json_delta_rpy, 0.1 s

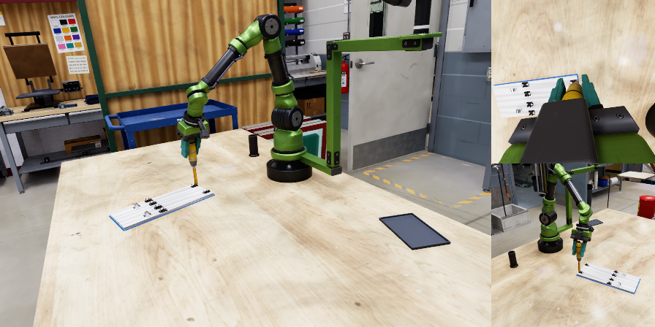R 341 -102 135, 12 -39 -91, -96 -28 0, 33. Camera 621 1013 473, -38 -86 -33, -90 43 -8

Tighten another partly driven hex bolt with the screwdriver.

{"arm": {"position": {"x": 0.8, "y": 0.5, "z": 1.5}, "grip": 0.00}}
